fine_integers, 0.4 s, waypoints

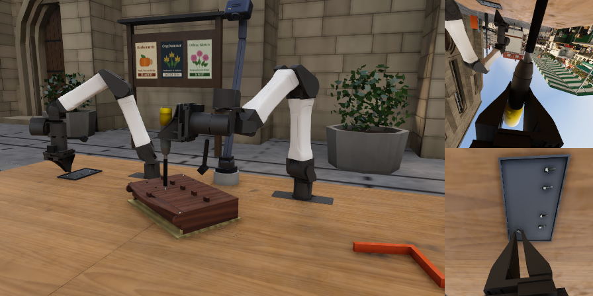R 191 -614 31, 2 -3 -100, -18 98 -4, 11. L 361 -48 230, 4 -100 3, 100 5 3, 29. Camera 1119 433 368, -91 -37 -19, -38 93 1
19118,-61378,3085,-2819,31123,-532,1142,36100,-4795,22971,11672,11871,-11697,2896

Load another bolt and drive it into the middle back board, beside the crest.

20027,-61050,2794,-9132,29977,-418,1144,36093,-4795,22948,11676,11877,-11705,2433
